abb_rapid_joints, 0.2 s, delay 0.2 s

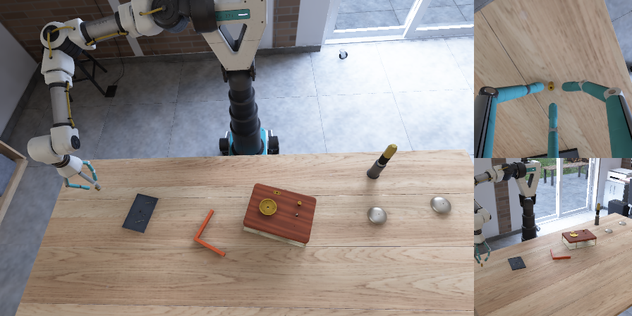R joints 47 85 -69 95 84 -67 -111, 416 -626 809, 0 0 -100, -53 85 0, 35, tips 0 -24 200, 21 12 199, -21 12 199. Torso joints 393. Base. Camera 880 70 1808, -49 -8 -86, -2 100 -9
MoveAbsJ [46.6,85.2,-69.1,95.1,84.1,-67.0,-111.4], vmax, fine, tool0;
g_MoveTo 35.4;
Set_thumb [0.0,-24.5,199.6];
Set_index [20.7,11.9,199.2];
Set_middle [-20.7,12.1,199.5];
Set_torso [393.4];
Set_base [0.0,0.0,0.0];

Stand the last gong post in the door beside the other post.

MoveAbsJ [46.3,85.1,-69.2,94.7,83.9,-66.4,-111.6], vmax, fine, tool0;
Set_thumb [0.0,-23.5,199.6];
Set_index [20.8,11.8,199.2];
Set_middle [-20.6,11.9,199.4];
Set_base [0.1,-0.1,0.0];
